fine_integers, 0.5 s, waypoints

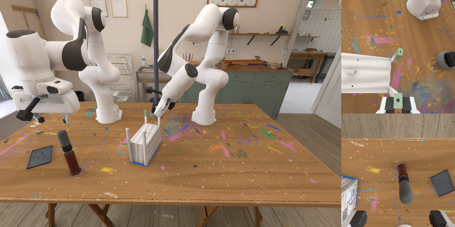R 607 -315 303, 0 0 -100, 0 -100 0, 80. L 341 44 232, -33 -53 -78, -94 22 25, 9. Camera 1107 108 591, -89 0 -45, -1 100 1
60679,-31549,30332,-31406,8,34,8000,34064,4432,23250,16272,-18811,2620,863

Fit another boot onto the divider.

60675,-31555,30338,-31405,8,33,8000,34264,4391,22780,16209,-18706,2599,40
